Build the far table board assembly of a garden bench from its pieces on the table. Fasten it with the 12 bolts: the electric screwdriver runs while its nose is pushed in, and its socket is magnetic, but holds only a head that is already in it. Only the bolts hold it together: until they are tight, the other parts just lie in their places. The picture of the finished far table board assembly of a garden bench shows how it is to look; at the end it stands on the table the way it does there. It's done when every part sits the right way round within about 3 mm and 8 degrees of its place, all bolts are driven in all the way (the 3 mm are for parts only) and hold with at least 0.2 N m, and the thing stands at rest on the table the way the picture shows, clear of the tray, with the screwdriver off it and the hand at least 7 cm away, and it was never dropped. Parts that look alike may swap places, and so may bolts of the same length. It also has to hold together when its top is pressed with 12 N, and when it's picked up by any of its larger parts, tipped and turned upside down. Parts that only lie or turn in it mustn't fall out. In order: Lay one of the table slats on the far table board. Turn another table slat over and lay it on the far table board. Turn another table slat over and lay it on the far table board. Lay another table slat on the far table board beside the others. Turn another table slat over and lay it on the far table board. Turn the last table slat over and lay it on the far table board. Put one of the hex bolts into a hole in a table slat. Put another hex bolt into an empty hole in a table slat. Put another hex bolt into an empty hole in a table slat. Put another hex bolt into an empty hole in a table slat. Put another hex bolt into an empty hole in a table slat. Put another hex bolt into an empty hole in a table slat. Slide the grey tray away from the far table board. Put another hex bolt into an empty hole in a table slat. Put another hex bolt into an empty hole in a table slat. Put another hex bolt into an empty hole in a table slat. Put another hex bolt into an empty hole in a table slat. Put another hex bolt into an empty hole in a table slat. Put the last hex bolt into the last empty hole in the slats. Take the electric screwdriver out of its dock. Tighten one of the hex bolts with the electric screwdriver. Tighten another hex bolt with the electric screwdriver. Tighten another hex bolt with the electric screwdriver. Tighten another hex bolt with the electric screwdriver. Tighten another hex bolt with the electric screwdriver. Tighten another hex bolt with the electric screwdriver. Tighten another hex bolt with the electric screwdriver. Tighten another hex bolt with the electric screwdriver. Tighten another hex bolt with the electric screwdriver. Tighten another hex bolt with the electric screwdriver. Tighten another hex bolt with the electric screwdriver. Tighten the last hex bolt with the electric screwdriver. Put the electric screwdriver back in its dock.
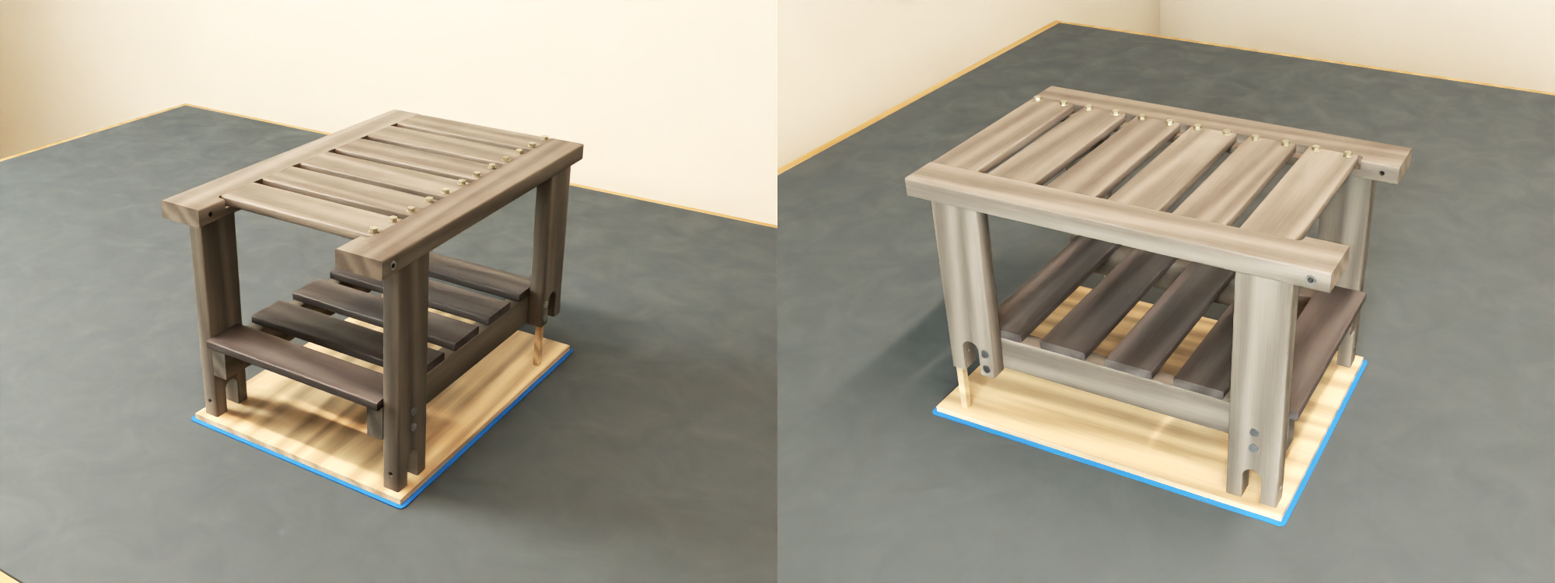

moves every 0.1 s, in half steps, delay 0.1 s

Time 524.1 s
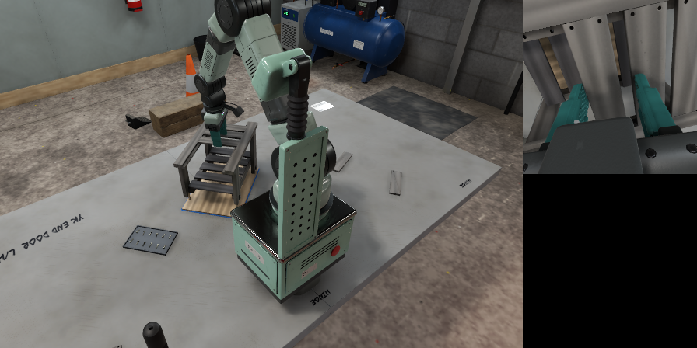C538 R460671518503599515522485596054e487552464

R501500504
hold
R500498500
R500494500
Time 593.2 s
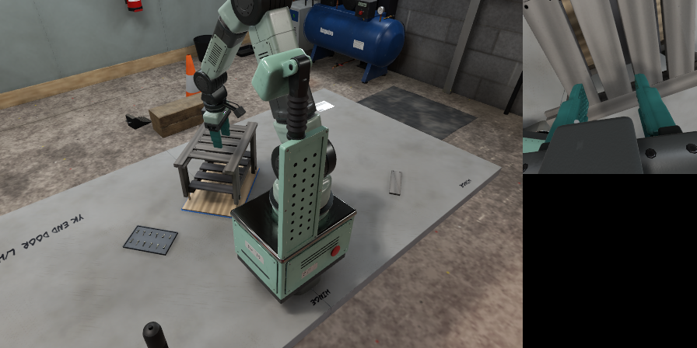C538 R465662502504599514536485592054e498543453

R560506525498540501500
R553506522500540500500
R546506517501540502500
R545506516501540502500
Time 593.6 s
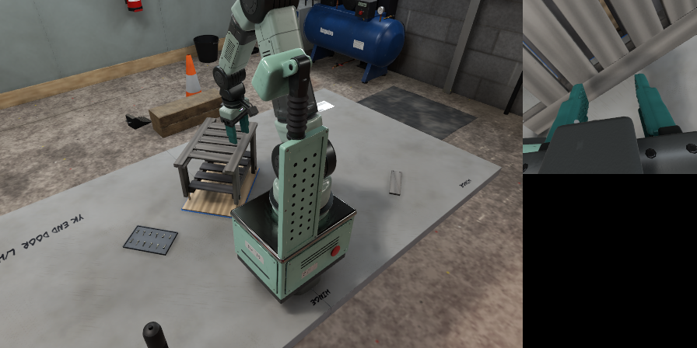C538 R478662507507599512560487579054e501543454

R544506514501540502500
R541506514501540502500
R542506515501540502500
R544506514501540502500
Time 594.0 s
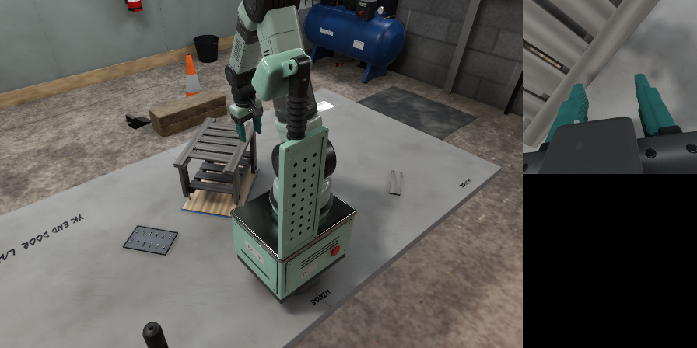C538 R487664511508599511581487558054e502543456

R544506514501540502500
R545506513501540502500
R543506513501538502500
R543506513501538502500
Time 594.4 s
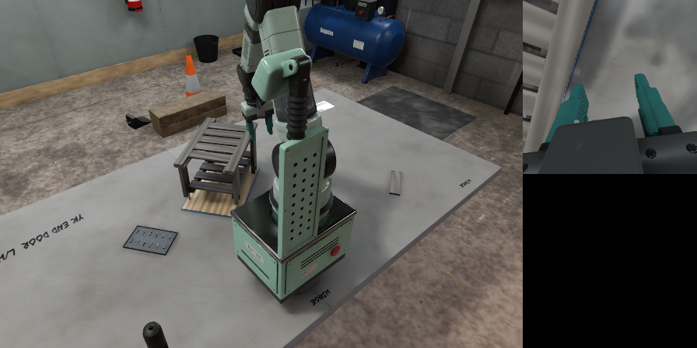C538 R496665513510599509594488532054e503544458

R543506513501540502500
R540508512503540500506
R541510514503540500500
R542512515503538500500
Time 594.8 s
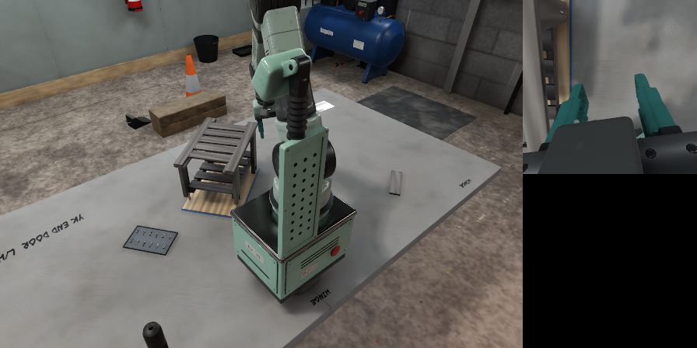C538 R505666516511599507599489504054e504545461

R547510514503540500500
R546508510504540502500
R545508509503540500500
R545510509503540500500
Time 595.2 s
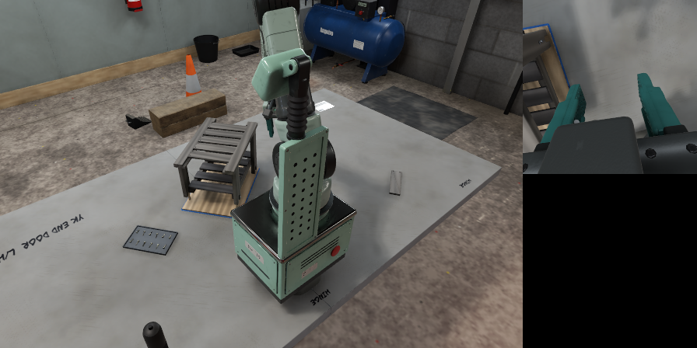C538 R514669519512599506596490476060e505547465

R544510511503538500500
R546510510503538500500
R545512509503540500500
R545512509503540500500
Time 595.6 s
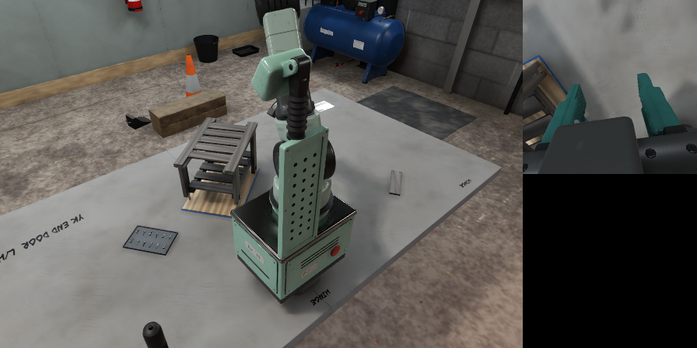C538 R523671521513599504586491449060e506549469

R546512507502540499500
R546508507502540499500
R543508507502538499500
R545508506503540500500
